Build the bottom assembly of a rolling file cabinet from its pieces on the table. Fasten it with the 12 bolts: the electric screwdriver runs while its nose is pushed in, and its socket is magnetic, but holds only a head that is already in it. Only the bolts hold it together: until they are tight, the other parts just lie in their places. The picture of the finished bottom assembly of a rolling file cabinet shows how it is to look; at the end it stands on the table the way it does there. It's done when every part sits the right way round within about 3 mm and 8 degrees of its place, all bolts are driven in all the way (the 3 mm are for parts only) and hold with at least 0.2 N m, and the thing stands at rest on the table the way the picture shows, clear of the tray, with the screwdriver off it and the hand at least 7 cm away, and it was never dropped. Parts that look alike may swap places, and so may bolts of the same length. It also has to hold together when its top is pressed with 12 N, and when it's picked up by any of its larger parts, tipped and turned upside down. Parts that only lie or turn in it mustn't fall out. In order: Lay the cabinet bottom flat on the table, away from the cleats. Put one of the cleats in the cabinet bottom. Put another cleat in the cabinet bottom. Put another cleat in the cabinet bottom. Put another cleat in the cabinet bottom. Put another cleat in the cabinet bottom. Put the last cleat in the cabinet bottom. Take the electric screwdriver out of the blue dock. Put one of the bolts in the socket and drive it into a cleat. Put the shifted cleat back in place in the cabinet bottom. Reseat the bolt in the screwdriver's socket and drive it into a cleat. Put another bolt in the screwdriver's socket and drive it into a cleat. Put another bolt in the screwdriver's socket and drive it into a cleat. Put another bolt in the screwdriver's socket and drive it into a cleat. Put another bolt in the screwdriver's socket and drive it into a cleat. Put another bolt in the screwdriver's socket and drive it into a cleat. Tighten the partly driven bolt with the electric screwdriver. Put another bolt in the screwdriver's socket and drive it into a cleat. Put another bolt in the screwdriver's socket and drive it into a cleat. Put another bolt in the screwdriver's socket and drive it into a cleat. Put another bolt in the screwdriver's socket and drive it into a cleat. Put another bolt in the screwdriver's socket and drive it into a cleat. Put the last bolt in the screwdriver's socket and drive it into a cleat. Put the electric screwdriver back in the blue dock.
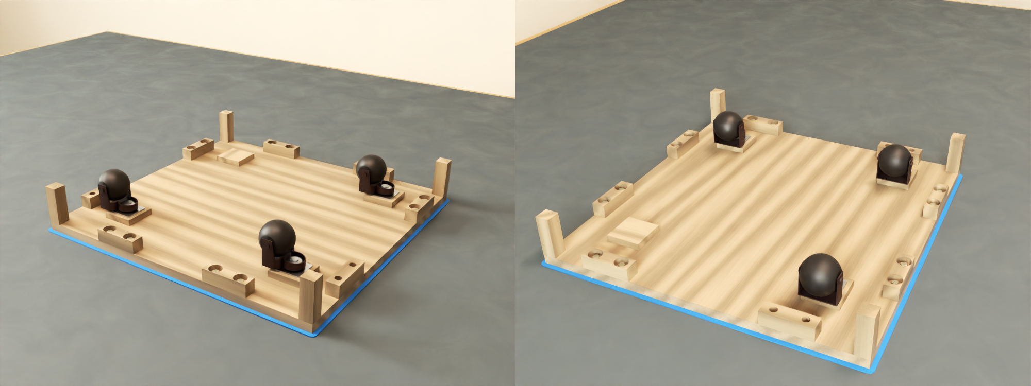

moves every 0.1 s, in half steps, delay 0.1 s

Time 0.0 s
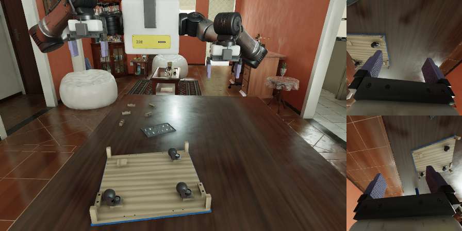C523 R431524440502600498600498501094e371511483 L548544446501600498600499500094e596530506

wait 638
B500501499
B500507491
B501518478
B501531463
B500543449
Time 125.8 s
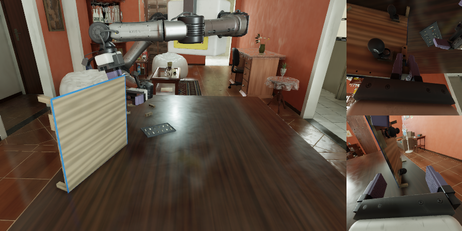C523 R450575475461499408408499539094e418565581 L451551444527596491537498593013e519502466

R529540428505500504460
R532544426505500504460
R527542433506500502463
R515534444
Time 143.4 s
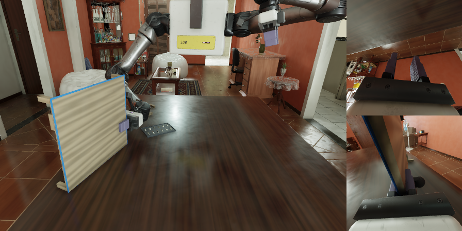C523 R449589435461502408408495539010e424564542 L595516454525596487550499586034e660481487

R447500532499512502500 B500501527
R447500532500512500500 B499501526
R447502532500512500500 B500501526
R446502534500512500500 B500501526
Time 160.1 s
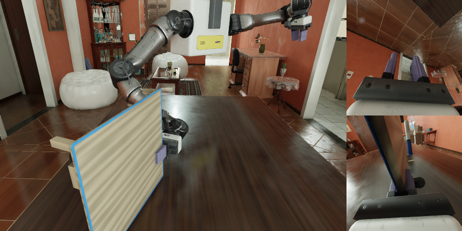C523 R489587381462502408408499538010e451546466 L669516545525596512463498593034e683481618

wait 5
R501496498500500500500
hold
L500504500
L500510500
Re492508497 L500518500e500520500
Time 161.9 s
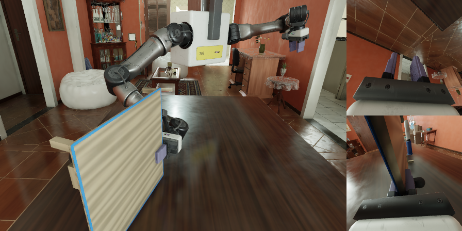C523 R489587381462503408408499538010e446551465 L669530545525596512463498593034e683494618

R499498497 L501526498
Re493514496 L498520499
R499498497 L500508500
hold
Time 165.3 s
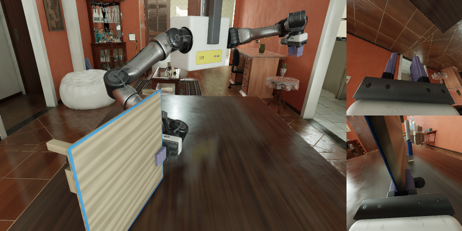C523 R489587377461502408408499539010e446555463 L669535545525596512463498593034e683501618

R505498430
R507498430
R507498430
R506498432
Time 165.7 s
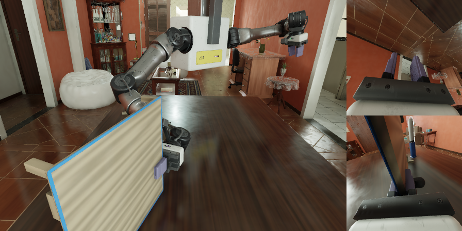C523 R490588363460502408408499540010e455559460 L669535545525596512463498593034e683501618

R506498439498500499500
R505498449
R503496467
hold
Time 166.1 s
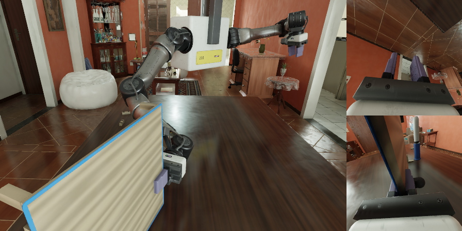C523 R491588351460502408408499540010e465562456 L669535545525596512463498593034e683501618

R501496498498500499500
R500498500
hold
hold
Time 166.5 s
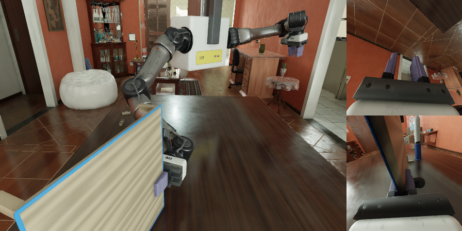C523 R491588349460502408408499540010e466562455 L669535545525596512463498593034e683501618

R500498500500500500500
hold
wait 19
R499502496
R498508493500500500515
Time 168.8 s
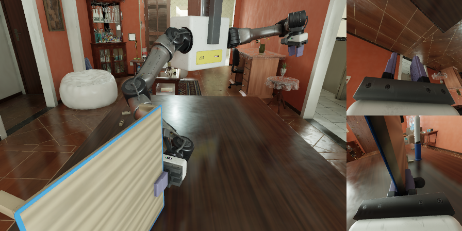C523 R491588349460502408408499540010e466562455 L669535545525596512463498593034e683501618

R498512493500498500504
hold
hold
hold
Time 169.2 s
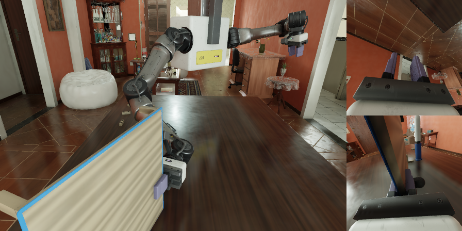C523 R491589349460500408408499540010e467563455 L669535545525596512463498593034e683501618

hold
hold
hold
R501502503500500500486
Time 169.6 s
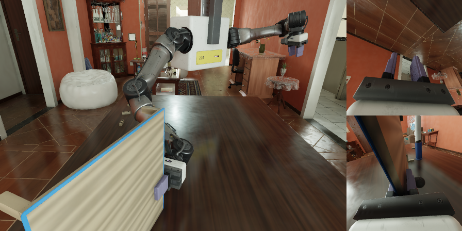C523 R491589348460501408408499540014e467563455 L669535545525596512463498593034e683501618

hold
R503502503
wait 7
R501500503
R497494497
R495490490
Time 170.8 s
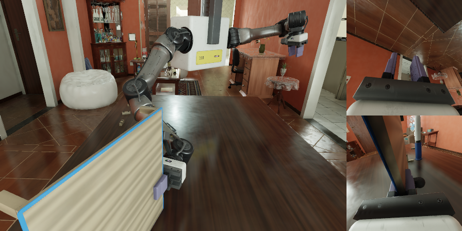C523 R491589348460501408408499540010e467563455 L669535545525596512463498593034e683501618

R491490482
R488490475
R486492472
R488494475
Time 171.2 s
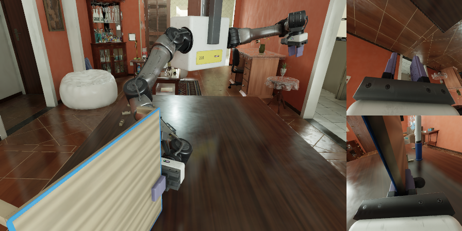C523 R490588346461503408408499539010e468562454 L669535545525596512463498593034e683501618

R489494477497502501500
R487494476
R488496475
R487496476
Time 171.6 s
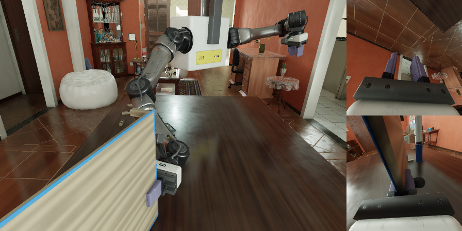C523 R487588341460503408408499540010e472561452 L669535545525596512463498593034e683501618

R489496477
R489494477
R489494477
R489494482
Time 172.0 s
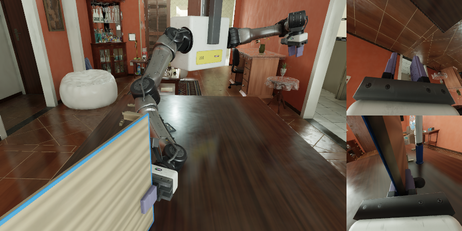C523 R485588336460503408408499540010e476561450 L669535545525596512463498593034e683501618

hold
hold
hold
hold
hold
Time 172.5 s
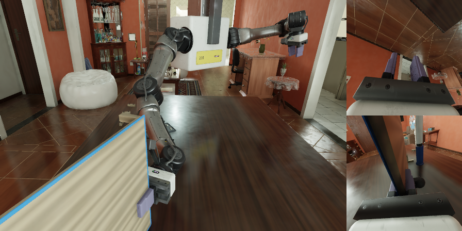C523 R484588334460503408408499540010e479560449 L669535545525596512463498593034e683501618

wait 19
R496496499497502501500
R489496501
R482496504
R475496504497504501500
R475496506497506501500
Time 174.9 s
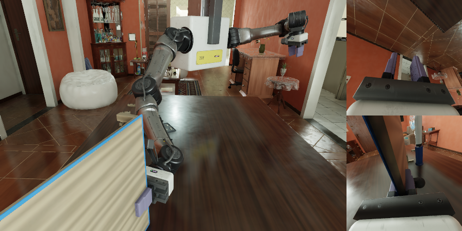C523 R482588335461503408408499539010e477560450 L669535545525596512463498593034e683501618

R477496507
R477494505497504501500
R475496504497504501500
R477496505497506501500
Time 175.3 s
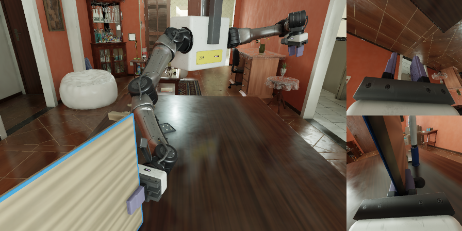C523 R478588336459503409409500541010e473560451 L669535545525596512463498593034e683501618

R479496505
R482494504
hold
R494496500
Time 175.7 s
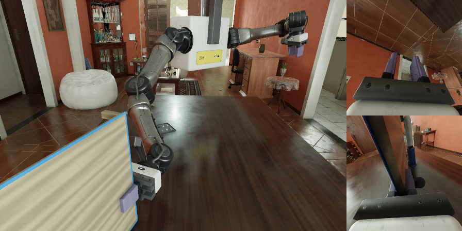C523 R474587337458503409409500542010e470559452 L669535545525596512463498593034e683501618

hold
hold
hold
hold
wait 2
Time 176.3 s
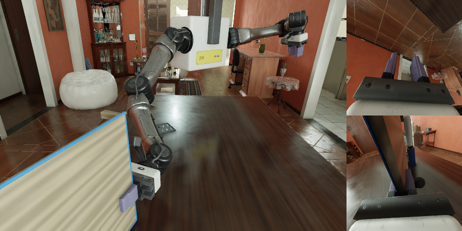C523 R474588337458503409409500542010e470559452 L669535545525596512463498593034e683501618

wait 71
R497496501
R499494504
R499494508
R501494511
R501494511
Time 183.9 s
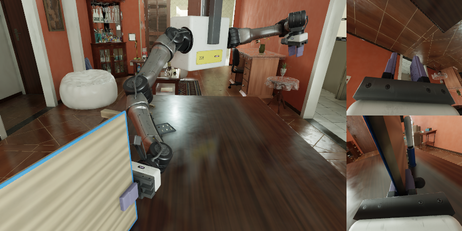C523 R474587338459503409409500541010e468559452 L669535545525596512463498593034e683501618

R501494511
R501494511
R504496514497504501500
R506498519
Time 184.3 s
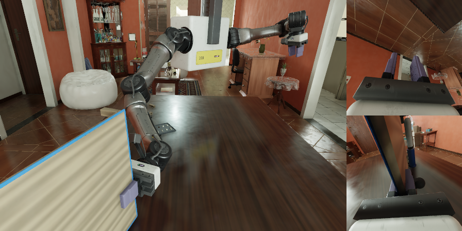C523 R474586339460502409409500540010e466559453 L669535545525596511463499593034e683501618

R510500520
R509496522
R511496523
R512496525
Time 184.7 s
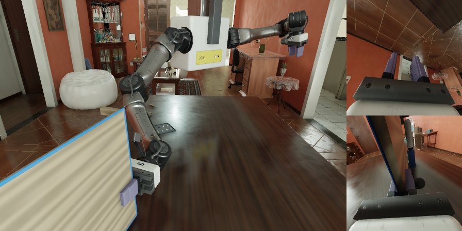C523 R474586340460501408408500540009e464559454 L669535545525596511463499593034e683501618

R510502525502504501500
R506502519502502501500
R510500520
R511502523
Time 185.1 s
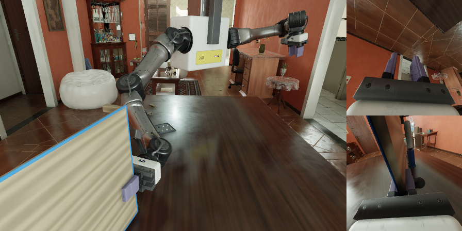C523 R474585342460501408408500540010e461558455 L669535544525596511463499593034e683501618

R512500525
R512500525
R515498524502504501500
R515500524
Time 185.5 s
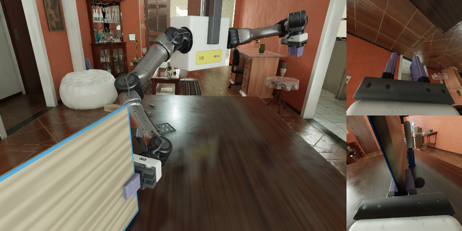C523 R475585344460501408408500540009e460558456 L669535545525596511463499593034e683501618

R515500524500504500500
R514500526
R514498526
R514498526
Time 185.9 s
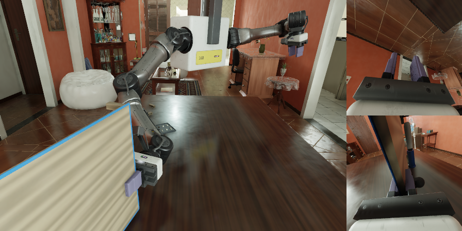C523 R475584346461501408408500539009e458558456 L669535544525596511463499593034e683501618

R514498526
R514498526
R513496524
R515496524
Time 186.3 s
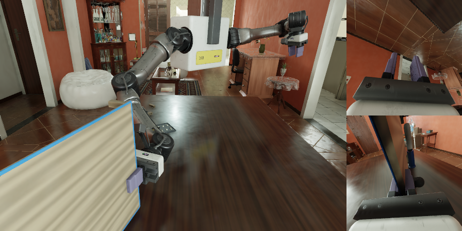C523 R476583348460501408408500540009e456557457 L669535544525596511463499593034e683501618

R514496526
R514500526
R514500522
hold
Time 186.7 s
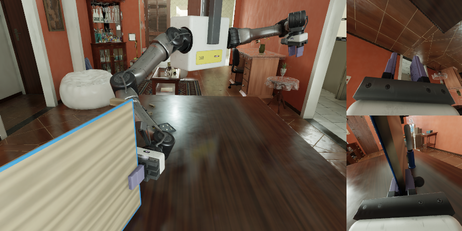C523 R477583350461500408408500539010e455556458 L669535545525596511463499593034e683501618

hold
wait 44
R508502513
R507506509
R504512506502502501500
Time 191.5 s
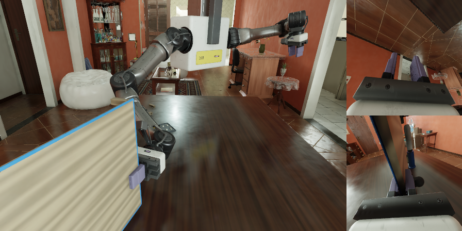C523 R477583350460501408408500540010e455556458 L669535545525596511463499593034e683501618

R504516501
R501514498504500499500
R502508501
R502502505
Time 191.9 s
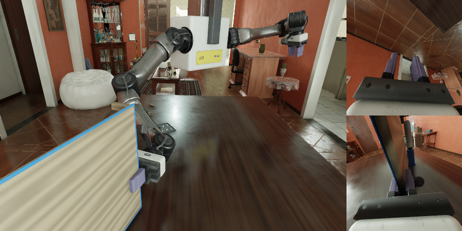C523 R477586349461502408408499539010e456557458 L669535545525596512463498593034e683501618

R506498508
R507496511
R510496514498502499500
R511496518
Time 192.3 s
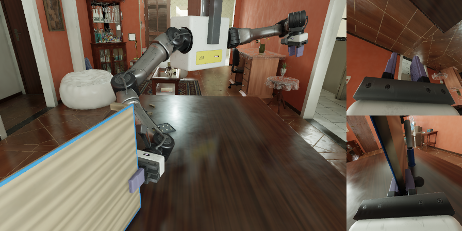C523 R477585350461502408408499539010e455557458 L669535545525596511463499593034e683501618

R512496521498504499500
R513498524
R516498527
R516498527
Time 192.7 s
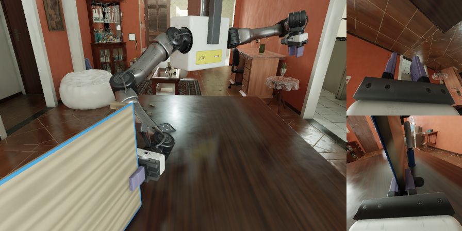C523 R477585351461502408408499539009e454557458 L669535544525596511463499593034e683501618

R516498527
R515500524
R517498525503506499500
R516498527
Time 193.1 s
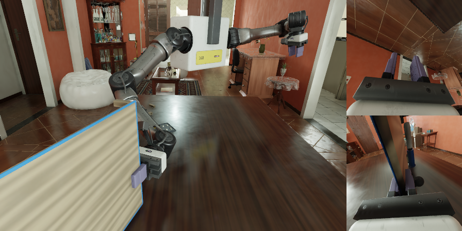C523 R478584353461501408408500539010e453556459 L669535544525596511463499593034e683501618

R517498529
R516502527
R516502527
R516504529
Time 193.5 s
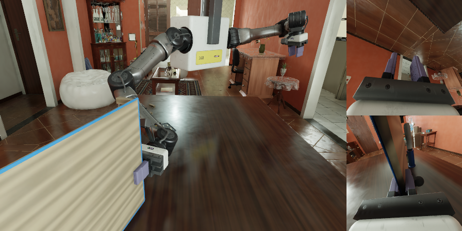C523 R479583355460502408408500540010e452556459 L669535544525596511463499593034e683501618

R516500529
R514500528
R512500525e494492500
R510502525
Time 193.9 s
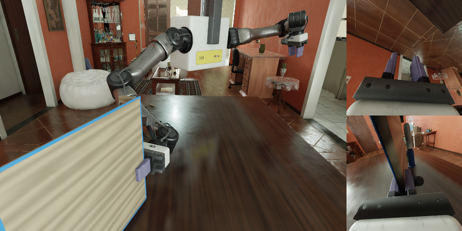C523 R480583357460502408408500540009e451555460 L669535544525596511463499593034e683501618

R512500525
R514500526
R513500524
hold
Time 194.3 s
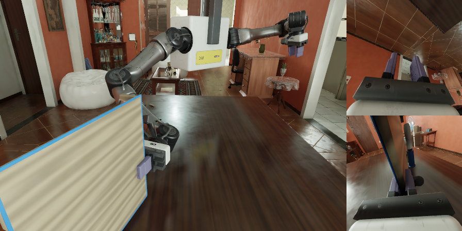C523 R480582359460502408408500540009e449554460 L669535544525596511463499593034e683501618

hold
hold
hold
hold
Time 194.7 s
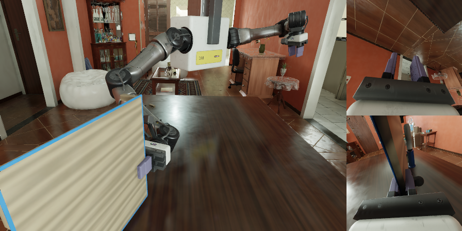C523 R480583359460502408408500540010e449554460 L669535545525596511463499593034e683501618

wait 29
R508504513
R508508507500502500500
R505512504
R502512501502500501500
R501508498
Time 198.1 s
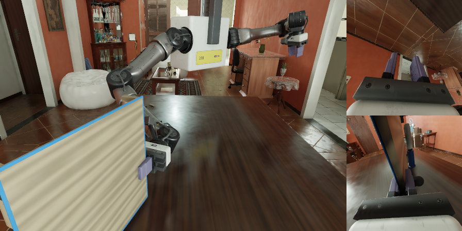C523 R480584359460501408408500540010e450555460 L669535545525596512463498593034e683501618

R502502501
R503500503
R506498508
R507496511
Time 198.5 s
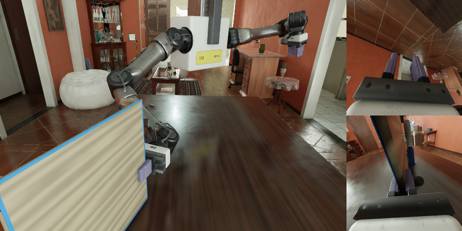C523 R480585359461503408408499539010e450555460 L669535545525596512463498593034e683501618

R508496513
R511496518
R514498522
R515498524498504499500
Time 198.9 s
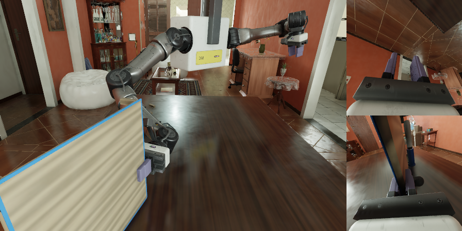C523 R480585359461502408408499539009e449554460 L669535545525596511463499593034e683501618

R517498525
R518500527
R518500527500504500500
R516500529
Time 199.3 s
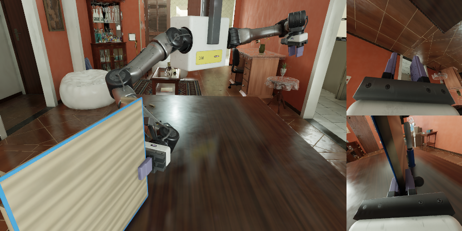C523 R480584360461501408408499539009e449555460 L669535544525596511463499593034e683501618

R514502526
R516500527
R518502527
R519502530
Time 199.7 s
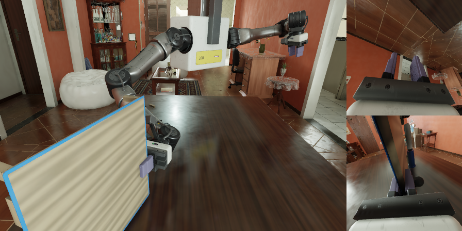C523 R481584362461500408408500539010e449554461 L669535544525596511463499593034e683501618

R519502530503504499500
R517502531
R514504532
R514504532
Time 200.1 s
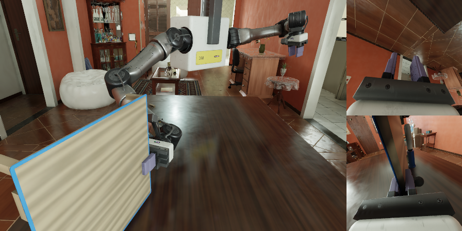C523 R482583364461500408408500539010e448554461 L669535544525596511463499593034e683501618

R515504531
R516502529
R516502529 L502498505
R514502528
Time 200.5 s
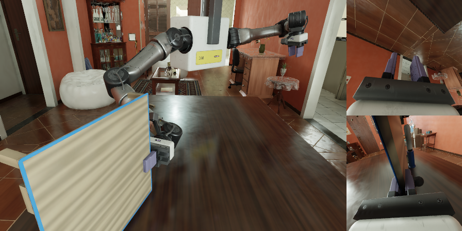C523 R483583366461500408408500539009e447553462 L669535544525596511463499593034e683501618

R514502528
R514502528
R514500526
R514500528
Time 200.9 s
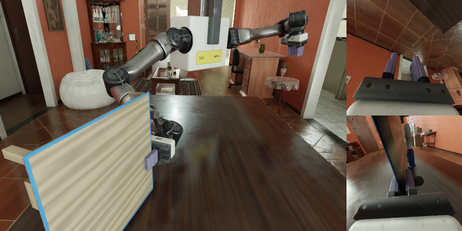C523 R484583368461501408408500539010e446553462 L669535544525596511463499593034e683501618

R514500526
R514502526
hold
hold
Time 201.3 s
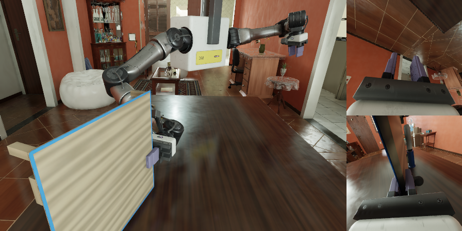C523 R484583370461501408408500539010e446553462 L669535544525596511463499593034e683501618

hold
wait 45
R510504514
R507508509
R505512504
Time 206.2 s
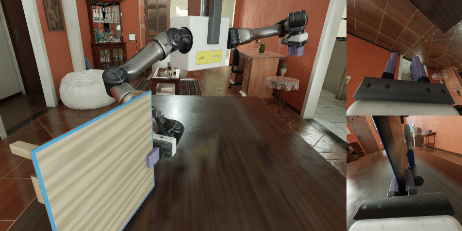C523 R485583370461501408408500539010e446553462 L669535545525596511463499593034e683501618

R501516496503500499500
R499514491
R498510489
R498510489498498499514
